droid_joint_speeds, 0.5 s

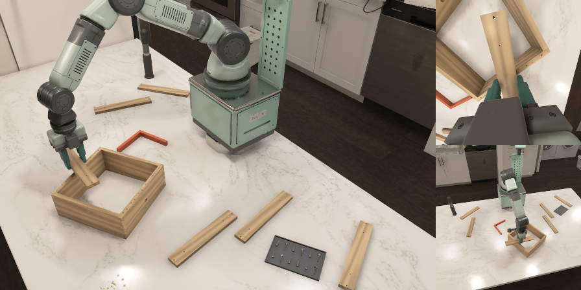R joints 16 54 20 85 -23 45 -80, 556 -67 135, 0 0 -100, 100 4 0, 37. Camera 762 914 913, -48 -62 -62, -79 61 0

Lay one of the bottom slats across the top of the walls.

[-0.28, 0.14, 0.15, -0.22, -0.15, 0.15, -0.30, 1.00]
